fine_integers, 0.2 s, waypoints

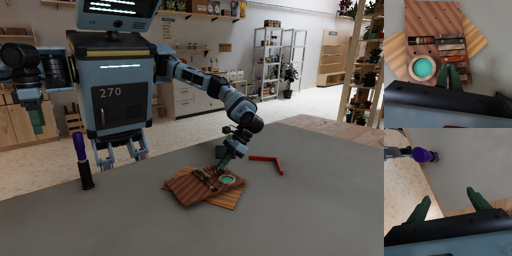R 338 -331 282, 0 0 -100, 100 -7 0, 85. L 554 231 56, -22 -55 -81, -93 37 0, 6. Base. Camera 1142 -281 472, -80 51 -31, 55 83 -3
33802,-33094,28211,-22990,-21387,30,8520,55385,23065,5593,14457,-21339,4736,620,0,0,0

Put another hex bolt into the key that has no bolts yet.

33782,-33082,28188,-22986,-21380,35,8520,55384,23062,5397,14480,-21368,4703,39,1,13,-1
